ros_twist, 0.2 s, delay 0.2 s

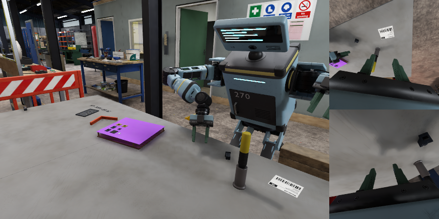R 532 -47 75, 51 31 -80, -44 90 7, 49. L 422 359 293, 36 -22 -91, 52 86 0, 49. Base. Camera 1255 447 523, -66 -67 -32, -71 70 0

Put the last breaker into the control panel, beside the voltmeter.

right_twist: {linear: {x: -0.004, y: 0.001, z: 0.000}, angular: {x: -0.03, y: -0.03, z: 0.07}}
right_gripper: {position: 0.049}
left_twist: {linear: {x: 0.000, y: 0.000, z: 0.000}, angular: {x: 0.00, y: 0.00, z: 0.00}}
left_gripper: {position: 0.049}
cmd_vel: {linear: {x: 0.000, y: 0.000}, angular: {z: 0.00}}
